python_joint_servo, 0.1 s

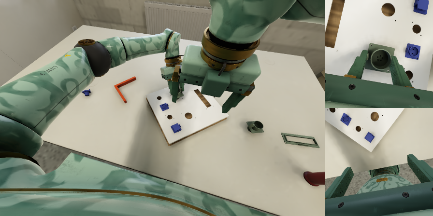R joints 115 18 -79 119 -112 119 -117, 348 -27 283, 0 0 -100, 0 -100 0, 110. L joints 90 12 -91 53 -101 104 -135, 548 45 76, -37 -31 -88, -63 77 0, 45. Torso joints 254. Base. Head 15 58. Camera 169 18 513, 51 14 -85, 26 -97 0
right.servo_j([2.002, 0.313, -1.376, 2.078, -1.953, 2.085, -2.044])
right.gripper.move(0.110)
left.servo_j([1.569, 0.204, -1.591, 0.924, -1.759, 1.812, -2.351])
left.gripper.move(0.045)
torso.move(0.254)
base.move(0.000, 0.000, 0.000)
head.move(0.260, 1.013)

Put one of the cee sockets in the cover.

right.servo_j([2.002, 0.312, -1.377, 2.077, -1.953, 2.085, -2.045])
left.servo_j([1.572, 0.221, -1.594, 0.990, -1.788, 1.774, -2.285])
left.gripper.move(0.041)
